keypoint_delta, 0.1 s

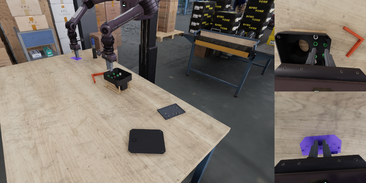R -594 571 1483, 4 100 -5, 79 -6 -61, 13. L -196 490 1034, -4 100 6, -73 -7 68, 25. Base. Camera 1394, 1 55 83, 100 -1 0

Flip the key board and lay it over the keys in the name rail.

R526485478521499472504497493 L492473511481488527471500533 B500500500
